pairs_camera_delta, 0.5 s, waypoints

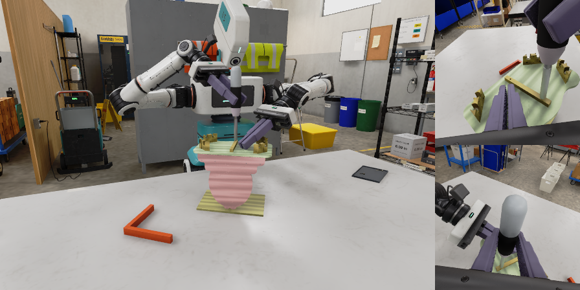R 60 -138 821, 61 68 -40, -69 21 -70, 32. L 80 -4 803, -70 61 -37, -60 -21 77, 4. Base. Camera 409, 0 -96 -27

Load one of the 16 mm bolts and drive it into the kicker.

R: position x=+0 y=+8 z=+1 rotation rx=+0.8 ry=-0.2 rz=+0.5 grip=-32 | L: position x=+0 y=+6 z=+2 rotation rx=+0.6 ry=+0.3 rz=-0.4 grip=+3 | base forward=+0 left=+0 turn_left=+0.0
